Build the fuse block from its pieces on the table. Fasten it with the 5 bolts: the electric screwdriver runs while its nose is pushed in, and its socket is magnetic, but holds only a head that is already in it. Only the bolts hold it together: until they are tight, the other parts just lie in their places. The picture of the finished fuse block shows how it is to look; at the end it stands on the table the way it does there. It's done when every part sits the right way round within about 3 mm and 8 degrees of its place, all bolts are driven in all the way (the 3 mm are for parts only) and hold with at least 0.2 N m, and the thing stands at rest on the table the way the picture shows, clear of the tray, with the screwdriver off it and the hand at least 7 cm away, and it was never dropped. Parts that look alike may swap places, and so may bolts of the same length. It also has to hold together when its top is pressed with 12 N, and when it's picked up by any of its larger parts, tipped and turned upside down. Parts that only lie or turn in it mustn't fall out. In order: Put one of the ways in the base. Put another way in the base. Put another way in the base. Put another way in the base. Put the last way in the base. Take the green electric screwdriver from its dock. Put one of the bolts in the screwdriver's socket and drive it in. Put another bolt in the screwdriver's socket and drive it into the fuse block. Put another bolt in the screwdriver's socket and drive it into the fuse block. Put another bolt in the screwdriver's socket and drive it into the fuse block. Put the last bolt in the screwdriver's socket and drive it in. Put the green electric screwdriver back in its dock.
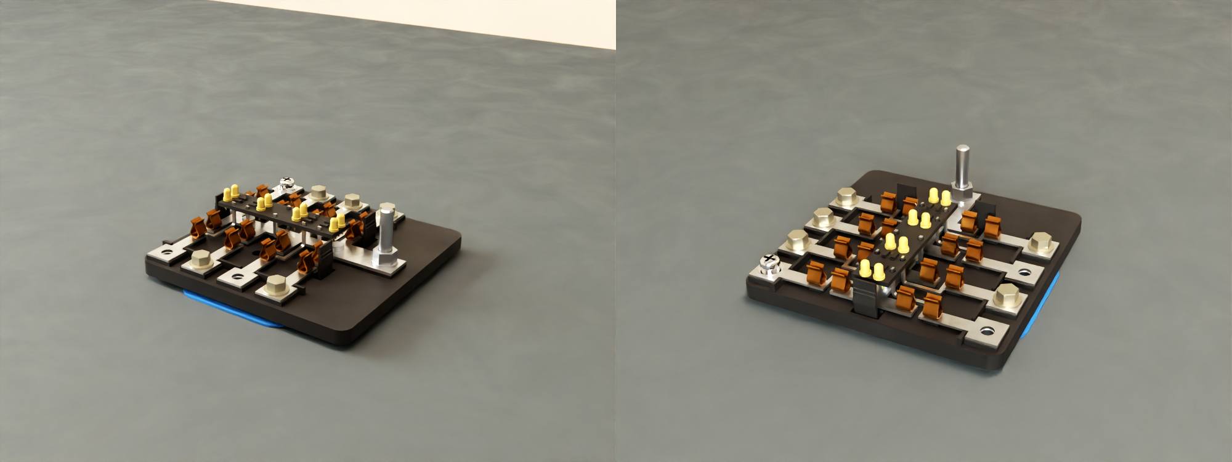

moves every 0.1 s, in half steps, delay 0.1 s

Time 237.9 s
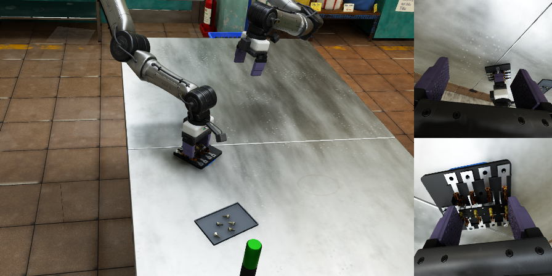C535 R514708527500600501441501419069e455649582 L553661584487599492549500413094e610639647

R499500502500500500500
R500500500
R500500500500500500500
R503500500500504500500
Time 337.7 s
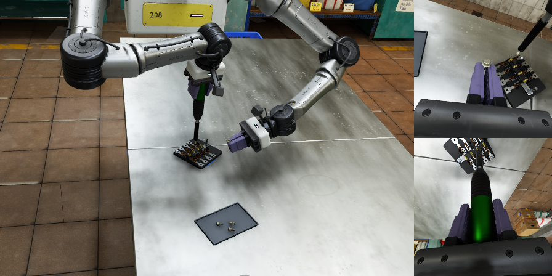C535 R511653526486596524414501449031e445612477 L537689513414537465462499593004e627641583

B458500500
B468500500
B480500500
B491500501
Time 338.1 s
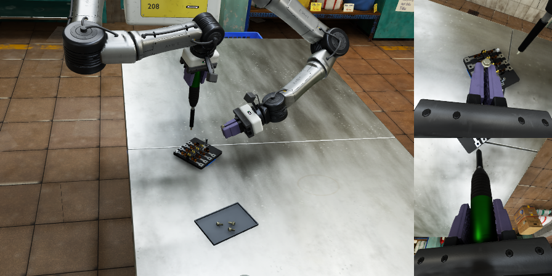C535 R508654543486596524414501449031e441612497 L534689531414537465462499593004e623641603

hold
hold
hold
hold
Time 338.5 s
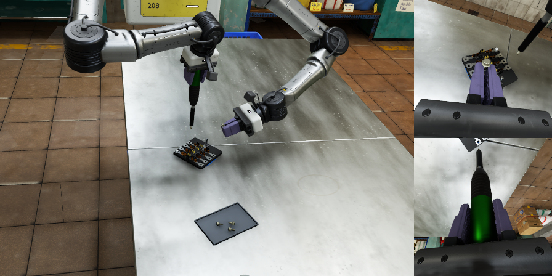C535 R508653543486596524414501448031e441612497 L534689530414537465462500593004e623641603

hold
hold
hold
hold
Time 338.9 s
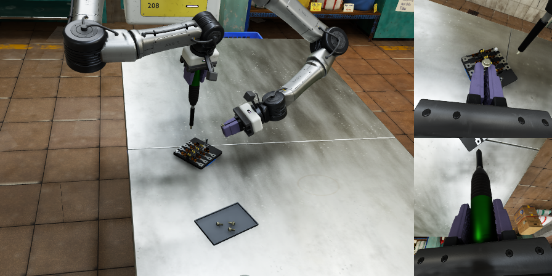C535 R508653543486596524414501448031e441612497 L534689530414537465462500593004e623641603

hold
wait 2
R500506500 L500506500
R499526502 L500520500
R499546502 L497532500500502500500
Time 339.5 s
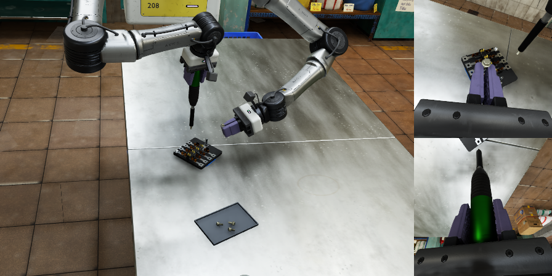C535 R508654543486596524414501448031e441612497 L534690530414537465462500593004e623641603

R499556502 L497538500
R499548502 L497530500
R500526500 L500518500
hold
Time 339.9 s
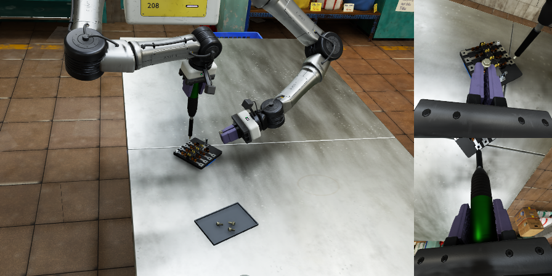C535 R507665544486596524414501448031e440619499 L533697530413536466463500593004e619646604

hold
hold
hold
hold
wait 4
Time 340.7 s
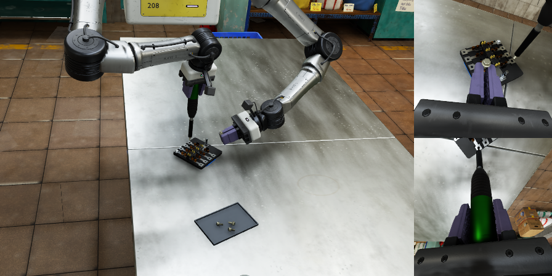C535 R508665543486596524414501448031e440619499 L533697530413537466463500593004e619646604

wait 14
R500502500
R500506500
R500510500
R500510500
R500506500
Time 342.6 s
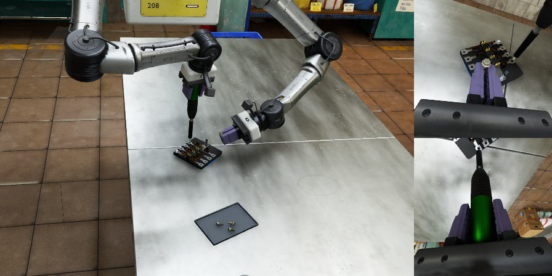C535 R508666543486596524414501448031e440619499 L533697530413537466463500593004e619646604

hold
hold
hold
Re499508502
hold
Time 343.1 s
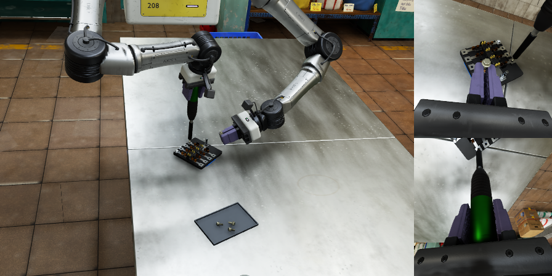C535 R508667543486596524414501448031e440620499 L533697530413537466463500593004e619646604

hold
hold
hold
hold
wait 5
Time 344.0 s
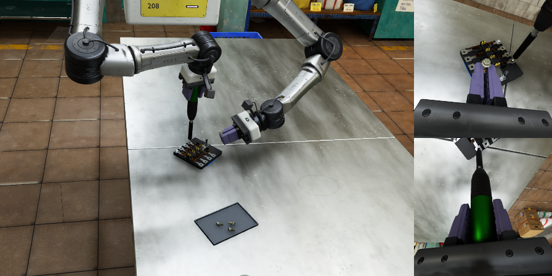C535 R507667543486596524414501448031e439621499 L533697530413537466463500593004e620646604

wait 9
R500500500
hold
R500502500
R500502500
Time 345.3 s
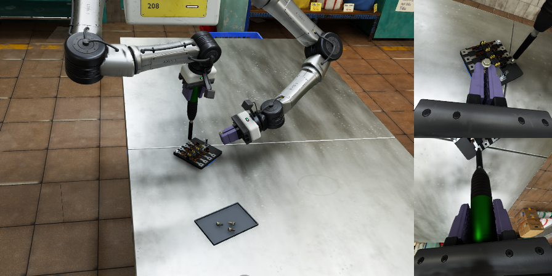C535 R507668544486596524414501448031e439621499 L533697530413537466463500593004e620646604

R500502500
R500502500
R500502500
hold
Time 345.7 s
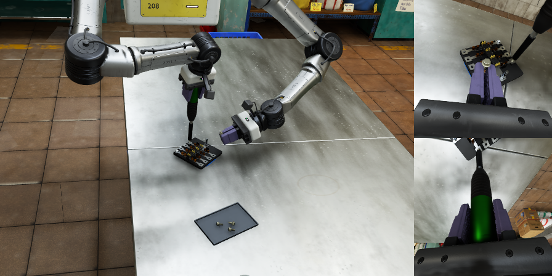C535 R507668544486596524414500449031e439622500 L533697530413537466463500593004e620646604

hold
hold
Re498512506
hold
hold
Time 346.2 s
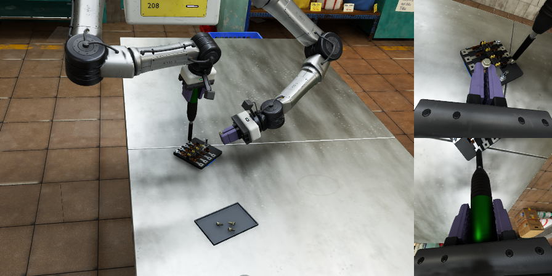C535 R507668544486596523414500448031e439623500 L533697530414537466463500593004e619646604

hold
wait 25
R501502498
R501506498
R500510500
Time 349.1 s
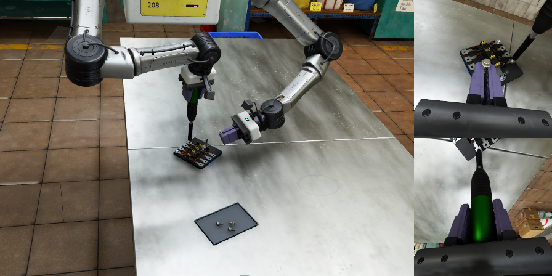C535 R508669544486596524414501448031e439624500 L533697530413537466463500593004e619646604

R500510500
R500510500
R500510500
hold
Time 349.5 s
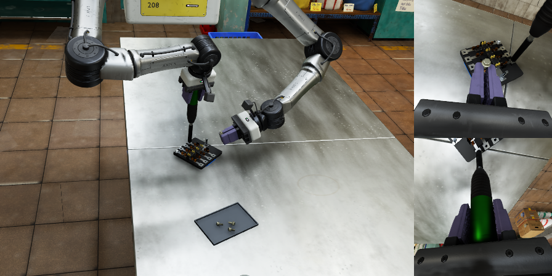C535 R508670543486596524414500449031e439624501 L533697530414537466463500593004e619646604

hold
R500508500
hold
hold
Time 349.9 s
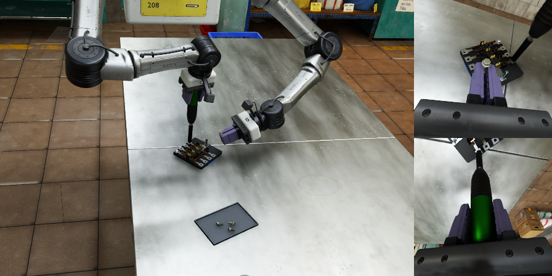C535 R508671543486596524414500448031e439624501 L533697530413537466463500593004e619646604

hold
R499508502
hold
hold
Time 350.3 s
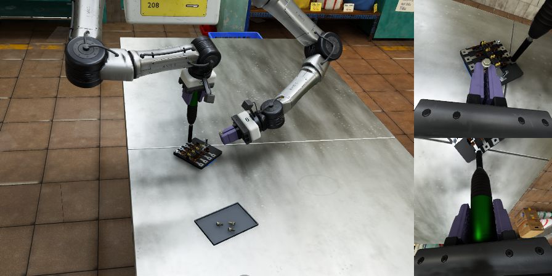C535 R508671543486596524414500448031e439625501 L533697530413537466463500593004e619646604

hold
hold
hold
hold
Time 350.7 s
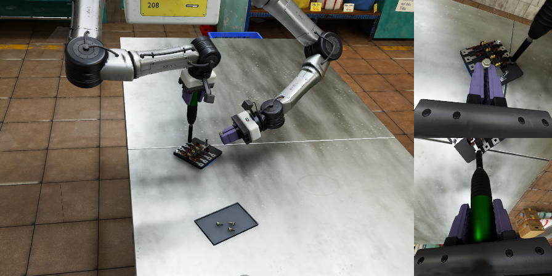C535 R508671543486596524414500448031e439625501 L533697530413537466463500593004e619646604

R500506500
R500508500 L494500501
L487502501
R499508502 L474504502
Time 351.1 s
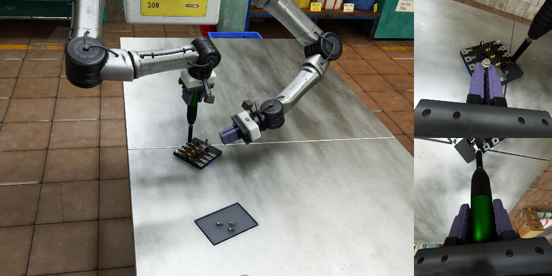C535 R508671543486596524414500448031e439625501 L533697530414537466463500593004e619646604

R499508502 L463506504
L453508504
R500508500 L449510503
R500508500 L452510503
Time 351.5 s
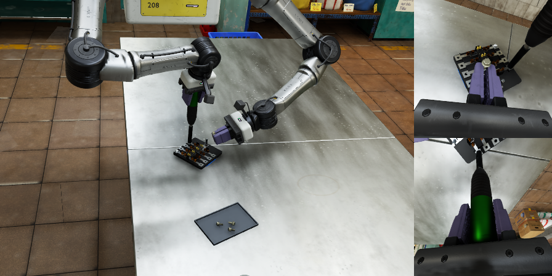C535 R508672543486596524414500448031e439625501 L526698531413537466463500593004e617648601

R500508500 L458508505
R499508502 L471508504
R499510502 L482508502
L492512501
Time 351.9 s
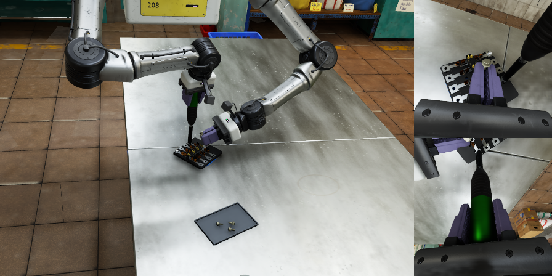C535 R508672543486596524415500448031e439625501 L518700531413536466463500593004e614651597

L496514502499500502500
L499516502
L500514500
R499510502 L500510500
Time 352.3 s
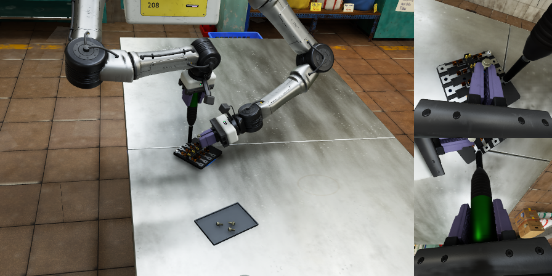C535 R508672543486596524414500448031e439625501 L516702531413536466463500593004e612654598

hold
hold
hold
Re494536513 Le493514517
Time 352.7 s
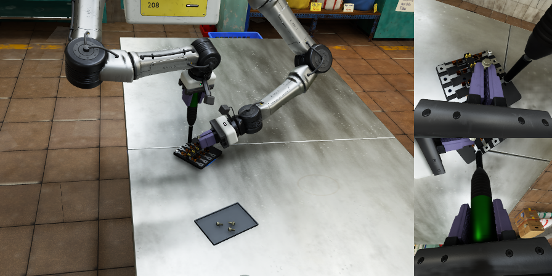C535 R508672543486596524414500448031e439625501 L516703531413535466463500593004e611654598

hold
R499510502
hold
hold
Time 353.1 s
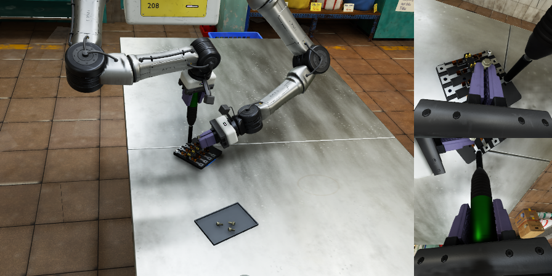C535 R508672543486596524414500448031e438629502 L516703531413535466463500593004e610656600

hold
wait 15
R499506502
R499498502
R499490502
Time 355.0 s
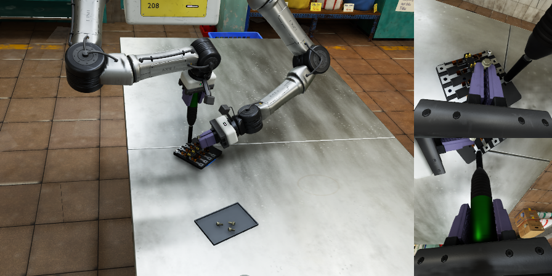C535 R508672543486596524414500448031e438629502 L516703531413535466463500593004e610656600

R499488502
R499486502
R500484500
R500488500
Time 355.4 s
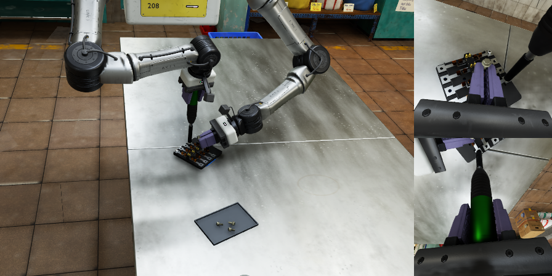C535 R507670544487596523414501449031e438628502 L516703531413535465463500593004e610656600

hold
hold
hold
hold
Re499510504
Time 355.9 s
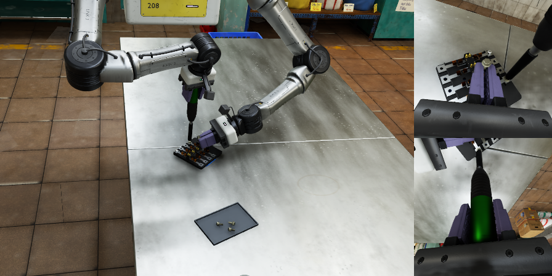C535 R507669544486596524414501448031e438627502 L516703531413535465463500593004e610656600

hold
hold
hold
hold
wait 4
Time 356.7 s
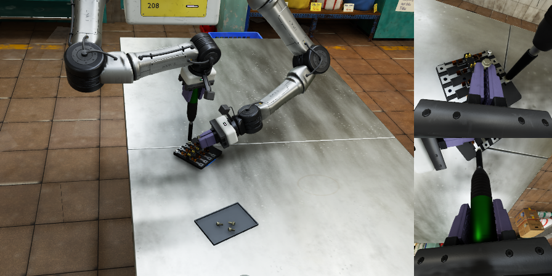C535 R507669544486596524414501449031e438629502 L516703531413535465463500593004e610656600

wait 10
R500494500 L502502501
R502484501 L502494501
R503472500 L509482504
R503464500 L523472509
R501464498 L537472514
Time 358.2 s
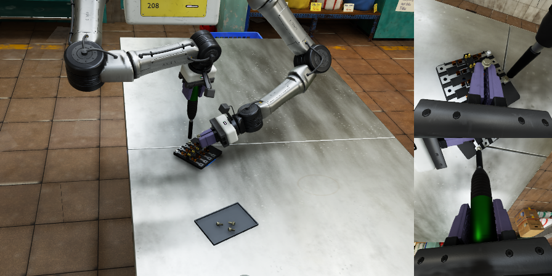C535 R508665544486596524414500448031e439627501 L517701532413536465463500593004e613653600

R500470500 L545480517
R500480500 L542488517
R500490500 L524494512
hold
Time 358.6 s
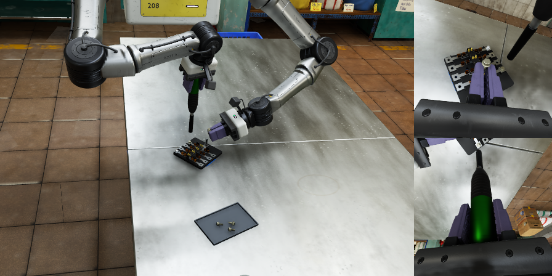C535 R508660544486596524414501448031e440624501 L526697535413536465463500593004e617649606

R500498500
hold
Le495506507
hold
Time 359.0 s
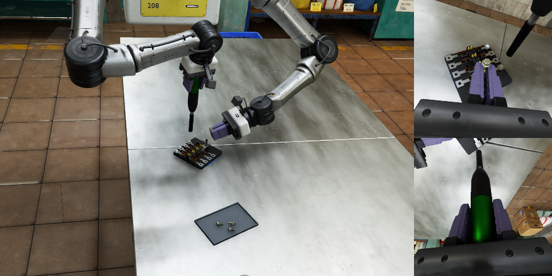C535 R508660544486596524414500448031e440624501 L526697535413536466463500593004e617649606

hold
hold
hold
hold
hold
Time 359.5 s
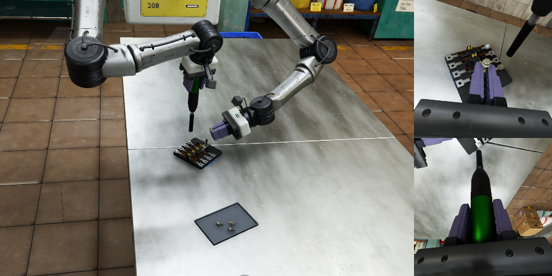C535 R508660544486596524414501448031e440624501 L526697535413536465463500593004e617650607

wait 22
R500494493 L499498492
R501488481e496480492 L494496481501502498500
R504476463e492456484 L486494464500508497500
R504464446 L479490446500512497500
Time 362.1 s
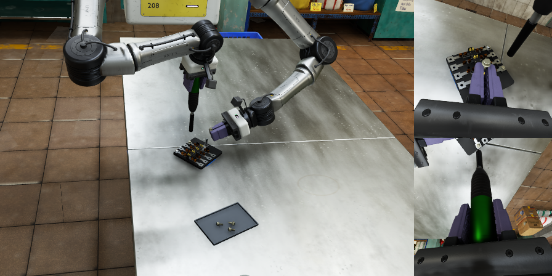C535 R508659542486596524414501448031e439623500 L525696533413536467464500593004e616650606

R506452429500500500500 L473486430500518497500
R509446418e489452485 L470482420502522497500
R510442412e491426481 L469480415502526494500
R510440409e492422484 L470482413502526494500
